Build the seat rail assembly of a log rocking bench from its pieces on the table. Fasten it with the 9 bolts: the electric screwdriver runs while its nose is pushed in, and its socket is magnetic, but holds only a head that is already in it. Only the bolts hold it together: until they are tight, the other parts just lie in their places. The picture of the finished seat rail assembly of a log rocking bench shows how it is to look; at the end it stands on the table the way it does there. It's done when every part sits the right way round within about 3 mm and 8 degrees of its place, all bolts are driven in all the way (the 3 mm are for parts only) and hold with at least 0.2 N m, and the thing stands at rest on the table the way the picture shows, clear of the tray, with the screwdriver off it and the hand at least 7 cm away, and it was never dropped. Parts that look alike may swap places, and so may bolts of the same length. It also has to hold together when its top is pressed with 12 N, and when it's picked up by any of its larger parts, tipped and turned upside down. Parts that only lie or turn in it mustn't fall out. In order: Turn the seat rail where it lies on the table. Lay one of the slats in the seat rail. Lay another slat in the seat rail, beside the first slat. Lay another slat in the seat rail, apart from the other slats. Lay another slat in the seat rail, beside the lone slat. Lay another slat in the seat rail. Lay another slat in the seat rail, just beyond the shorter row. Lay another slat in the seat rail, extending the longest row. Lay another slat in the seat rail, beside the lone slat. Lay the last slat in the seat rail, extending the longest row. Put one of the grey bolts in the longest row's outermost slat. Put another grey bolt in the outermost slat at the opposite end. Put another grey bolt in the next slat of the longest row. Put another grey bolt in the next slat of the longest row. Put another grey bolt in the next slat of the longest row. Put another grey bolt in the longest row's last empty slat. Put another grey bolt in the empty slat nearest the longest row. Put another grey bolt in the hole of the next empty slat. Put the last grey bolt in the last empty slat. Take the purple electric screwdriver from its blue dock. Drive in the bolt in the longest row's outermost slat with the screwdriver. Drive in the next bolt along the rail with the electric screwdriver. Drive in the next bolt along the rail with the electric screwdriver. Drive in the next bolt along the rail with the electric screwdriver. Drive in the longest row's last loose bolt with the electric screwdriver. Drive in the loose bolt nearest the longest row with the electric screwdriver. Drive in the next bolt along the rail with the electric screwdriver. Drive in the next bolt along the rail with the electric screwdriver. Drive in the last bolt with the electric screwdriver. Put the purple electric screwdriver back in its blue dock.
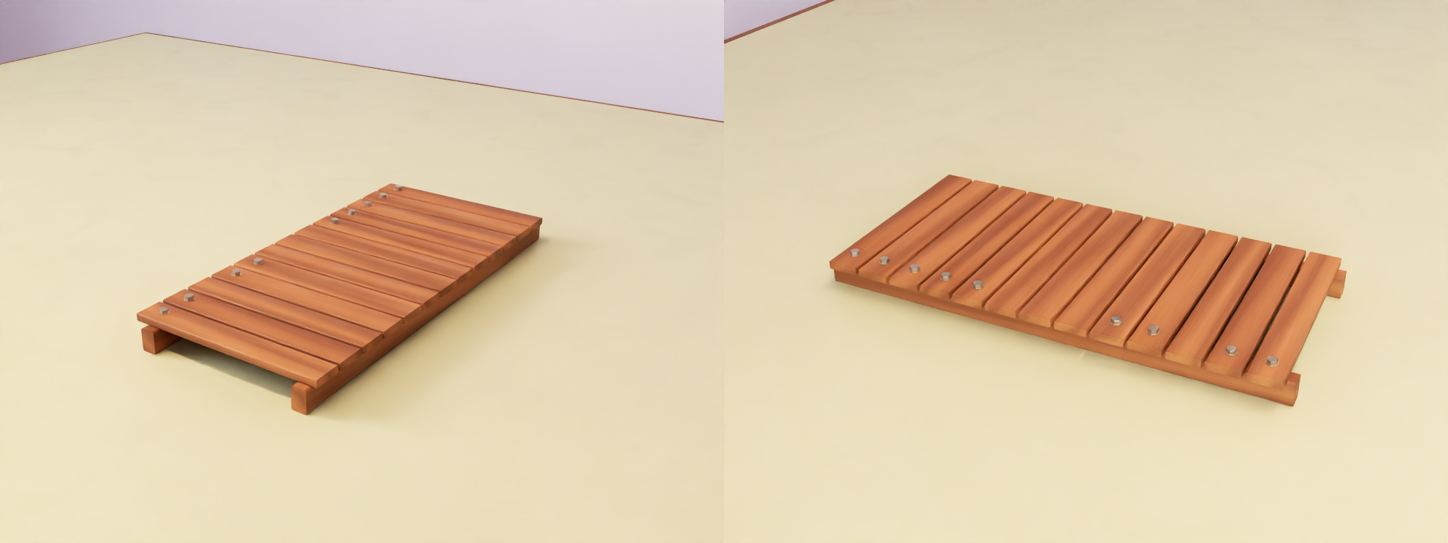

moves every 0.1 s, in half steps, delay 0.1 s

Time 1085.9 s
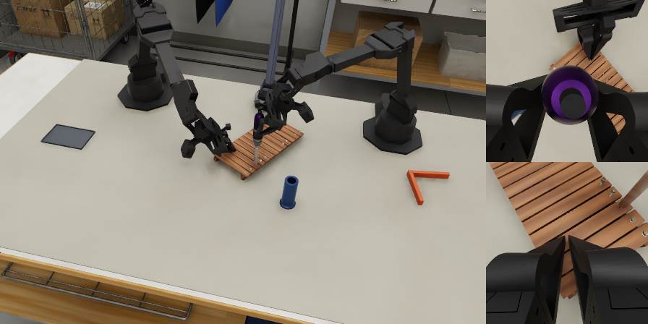C544 R497717488563576516532493405004 L512687473458591499495499600030

hold
hold
hold
hold
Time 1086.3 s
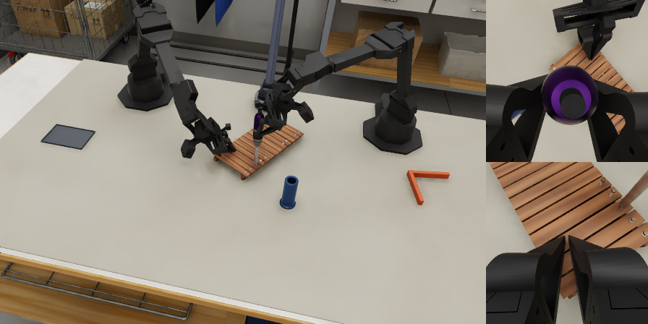C544 R497717488563576516532493405004 L512687473458591499495499600030

hold
hold
hold
hold
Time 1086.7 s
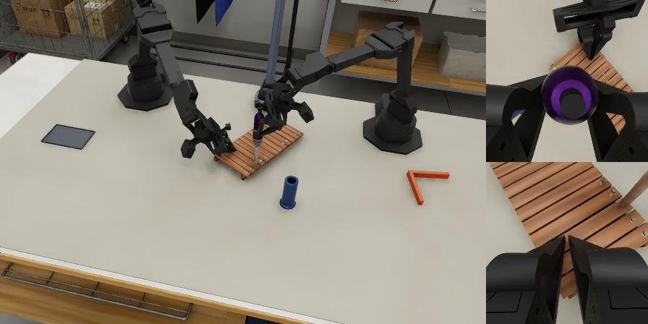C544 R497717488563576516532493405004 L512687473458591499495499600030

hold
hold
hold
hold
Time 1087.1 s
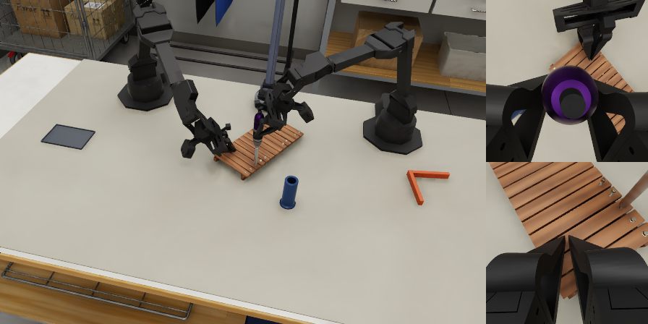C544 R497717488563576516532493405004 L512687473458591498495499600030

hold
hold
hold
hold
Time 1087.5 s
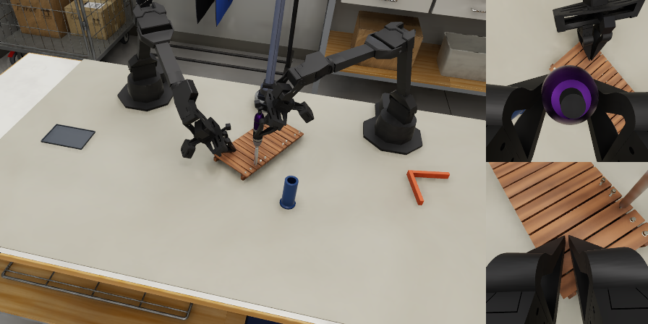C544 R497717488563576516532493405004 L512687473458591498495499600030

hold
hold
hold
hold
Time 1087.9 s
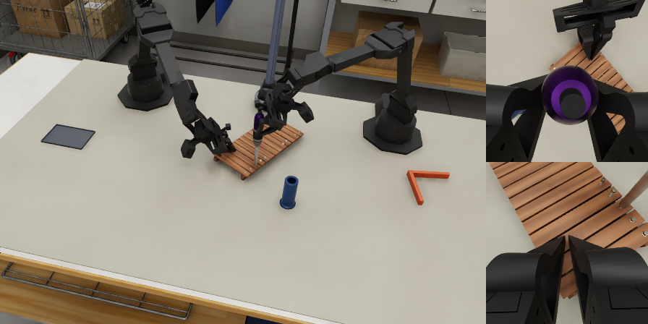C544 R497717488563576516532493405004 L512687473458591498495499600030

hold
hold
hold
hold
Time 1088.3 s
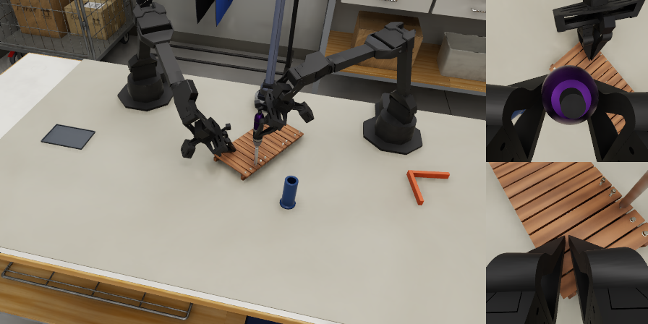C544 R497717488563576516532493405004 L512687473458591498495499600030

hold
hold
hold
hold
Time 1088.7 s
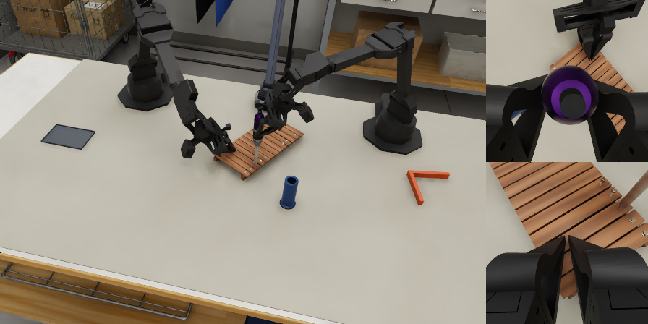C544 R497717488563576516532493405004 L512687473458591498495499600030

hold
hold
hold
hold
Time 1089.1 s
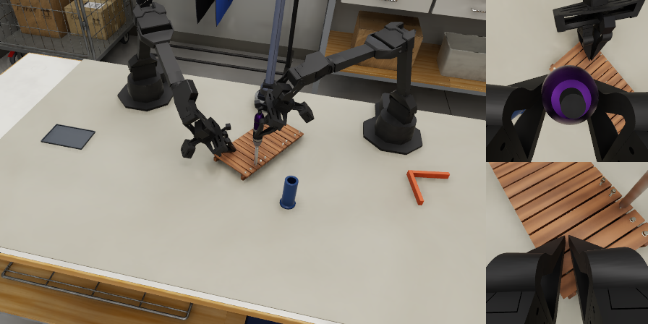C544 R497717488563576516532493405004 L512687473458591498495499600030

hold
hold
hold
hold
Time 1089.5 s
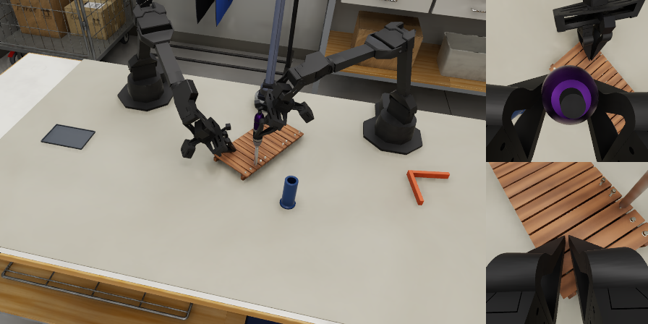C544 R497717488563576516532493405004 L512687473458591498495499600030

hold
hold
hold
hold
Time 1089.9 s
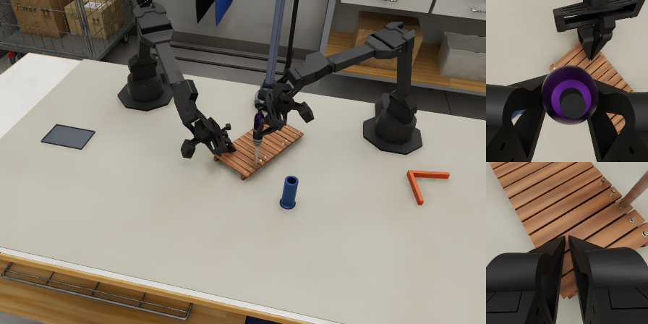C544 R497717488563576516532493405004 L512687473458591498495499600030

hold
hold
hold
hold
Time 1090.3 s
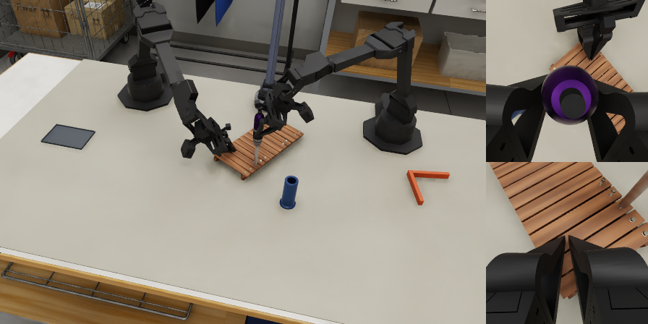C544 R497717488563576516532493405004 L512687473458591498495499600030

hold
hold
hold
hold
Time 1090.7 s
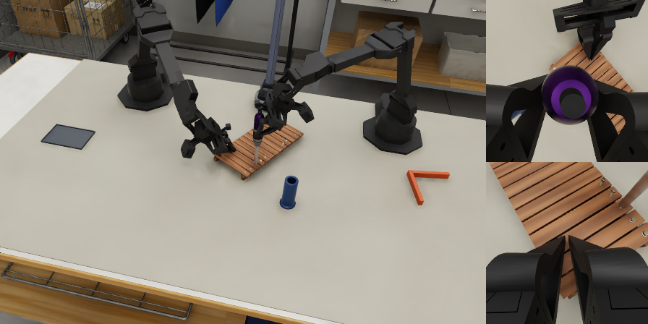C544 R497717488563576516532493405004 L512687473458591498495499600030

hold
R495518507
R502490502498498500500 L500492498498500502500
R510460495494498497500 L500500498500500500500
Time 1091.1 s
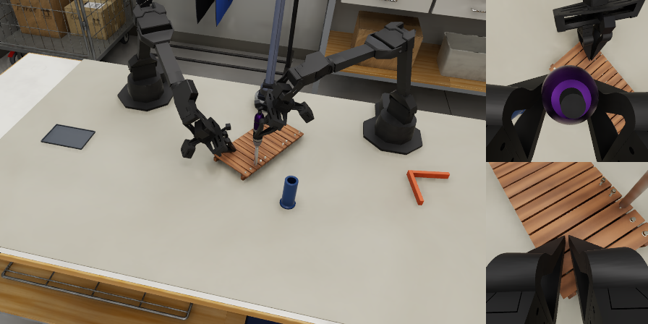C544 R497717488563576516532493405004 L512687473458591498495499600030

R514452501493498495500 L500504498
R517448508493500495500 L500510498500500498500
R524450514
R526458519
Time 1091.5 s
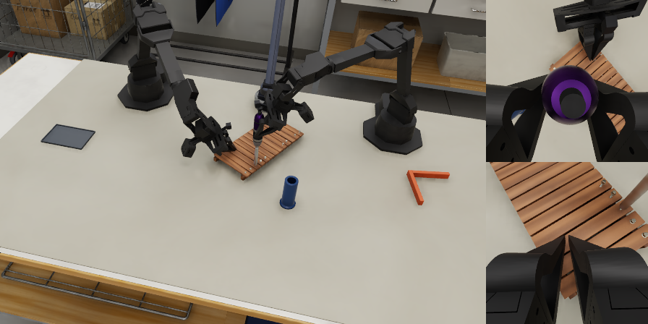C544 R497715489563576516532493405004 L512688473459591499495499600030

R524480518496500496500 L500508500
R520498514498500496500
R513502507
R508504503500502498500 L498508498
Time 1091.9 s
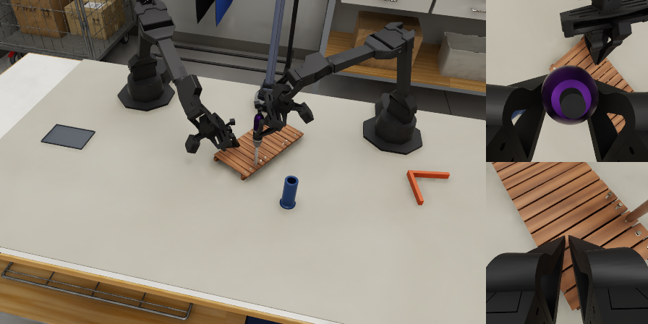C544 R500715492563576516532493406004 L512688473459591499494499600030

R504506502
R502510502500500502500 L500508500
R500512504500500502500
R498514504500498504500 L498506498
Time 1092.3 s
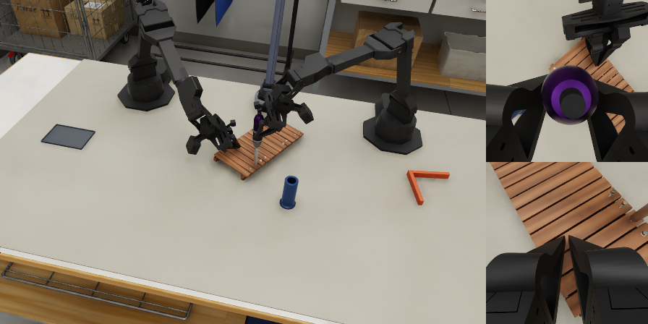C544 R500717492563576516532493405004 L512688473459591499494499600030

R496518504
R496522504
hold
R497522506503498506500
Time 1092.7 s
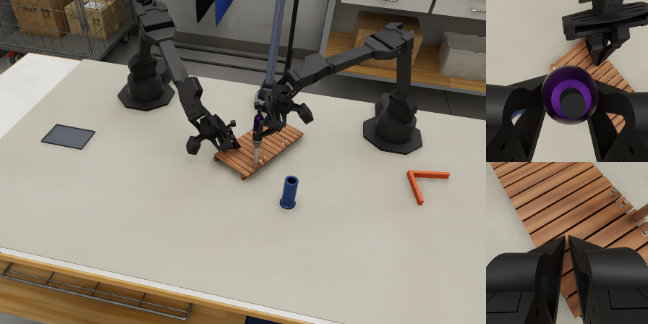C544 R500717492563576516532493405004 L512688473459591499494499600030

hold
hold
hold
L498504498
